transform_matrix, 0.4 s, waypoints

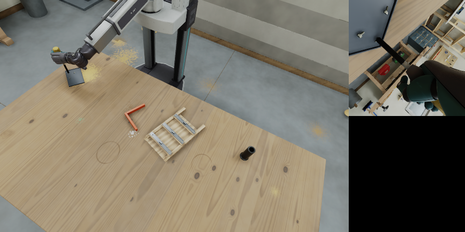R 610 -305 120, -56 -82 -14, 82 -53 -23, 0, tips 35 64 102, 19 32 74, 5 29 74, -9 26 68, -20 28 67. Base. Camera 1118 742 943, -50 -21 -84, -49 87 7
matrix: -0.110 0.820 -0.562 0.610 0.241 -0.527 -0.815 -0.305 -0.964 -0.225 -0.140 0.120; gripper: 0.000; thumb: 0.035 0.064 0.102; index: 0.019 0.032 0.074; middle: 0.005 0.029 0.074; ring: -0.009 0.026 0.068; little: -0.020 0.028 0.067
base: 0.000 0.000 0.000

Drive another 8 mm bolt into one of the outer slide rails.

matrix: -0.157 0.915 -0.373 0.616 0.212 -0.338 -0.917 -0.316 -0.965 -0.223 -0.141 0.120; thumb: 0.034 0.066 0.102; index: 0.021 0.031 0.067; ring: -0.008 0.026 0.061; little: -0.018 0.029 0.052
